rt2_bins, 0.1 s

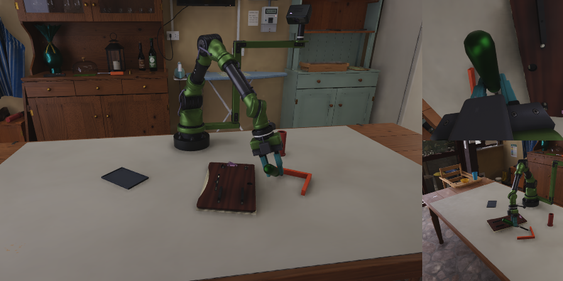R 454 239 71, 19 29 -94, -38 -86 -34, 32. Camera 1257 -93 507, -92 14 -36, 15 99 0

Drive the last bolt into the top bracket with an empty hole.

0 127 128 127 128 128 128 254
